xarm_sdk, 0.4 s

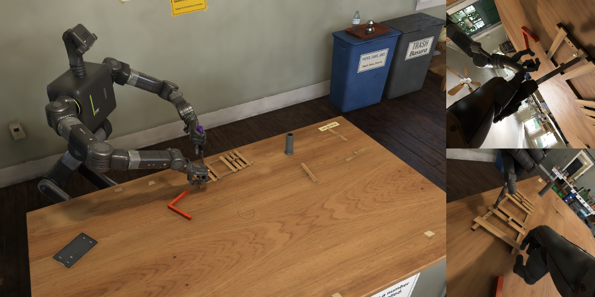R 594 -136 800, 0 0 -100, 66 75 0, 4, tips 18 34 106, 18 60 108, 7 44 74, -10 40 66, -21 39 59. L 616 6 927, 95 -16 -27, 19 98 7, 0, tips 64 -96 79, 21 -30 76, 5 -27 64, -11 -26 61, -29 -45 74. Base. Camera 1118 -1407 2001, -24 77 -59, 96 27 -5
right.set_servo_cartesian([593.8, -136.4, 800.2, -179.9, -0.2, 138.7])
right.set_gripper_position(31)
right.move_thumb(17.6, 33.6, 106.4)
right.move_index(18.2, 60.4, 108.3)
right.move_middle(6.6, 43.8, 73.9)
right.move_ring(-9.9, 40.5, 66.3)
right.move_little(-21.1, 39.2, 59.2)
left.set_servo_cartesian([615.7, 5.9, 927.3, 165.8, 73.8, 155.6])
left.set_gripper_position(0)
left.move_thumb(64.5, -96.3, 78.9)
left.move_index(21.3, -30.4, 75.7)
left.move_middle(4.8, -27.1, 64.1)
left.move_ring(-11.4, -26.0, 61.2)
left.move_little(-28.9, -45.2, 74.2)
base.move(0.0, 0.0, 0.0)

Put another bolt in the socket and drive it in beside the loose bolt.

right.set_servo_cartesian([594.0, -136.6, 800.2, -179.9, -0.2, 138.7])
right.set_gripper_position(33)
right.move_thumb(17.5, 33.8, 106.3)
right.move_index(18.1, 60.4, 108.3)
right.move_middle(6.6, 43.9, 74.1)
right.move_ring(-9.9, 40.5, 66.4)
right.move_little(-20.9, 39.2, 59.2)
left.set_servo_cartesian([615.0, 8.9, 929.0, 165.6, 73.9, 155.4])
left.move_thumb(64.2, -96.0, 79.8)
left.move_index(21.5, -30.6, 73.1)
left.move_middle(5.1, -28.5, 62.0)
left.move_ring(-11.4, -27.7, 59.9)
left.move_little(-28.9, -45.1, 74.0)
base.move(0.0, -0.1, 0.0)
